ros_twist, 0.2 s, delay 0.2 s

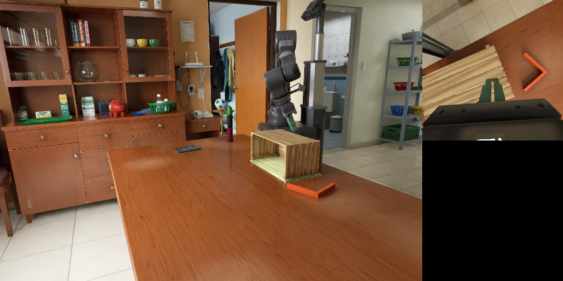R 194 586 982, -42 -10 -90, 2 99 -12, 6. Base. Camera 626 1699 1210, -7 -97 -23, -100 8 -3

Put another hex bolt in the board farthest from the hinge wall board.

twist: {linear: {x: -0.152, y: 0.011, z: -0.049}, angular: {x: 0.20, y: 0.15, z: 0.46}}
gripper: {position: 0.000}
cmd_vel: {linear: {x: 0.000, y: 0.000}, angular: {z: 0.00}}
